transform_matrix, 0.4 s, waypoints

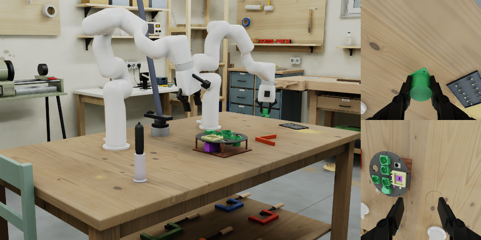R 456 -228 240, 6 25 -97, 11 -96 -24, 66. L 188 689 84, -2 -6 -100, 80 60 -5, 34. Camera 1682 -1495 498, -70 69 -18, 70 72 0
right matrix: 0.992 0.111 0.062 0.456 0.093 -0.965 0.245 -0.228 0.087 -0.238 -0.967 0.240; gripper: 0.066
left matrix: -0.597 0.802 -0.016 0.188 0.802 0.595 -0.060 0.689 -0.038 -0.048 -0.998 0.084; gripper: 0.034

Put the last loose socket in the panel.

right matrix: 0.962 0.260 0.083 0.436 0.177 -0.825 0.537 -0.124 0.208 -0.502 -0.839 0.242
left matrix: -0.752 0.576 -0.319 0.226 0.647 0.739 -0.190 0.592 0.127 -0.349 -0.929 0.106; gripper: 0.000
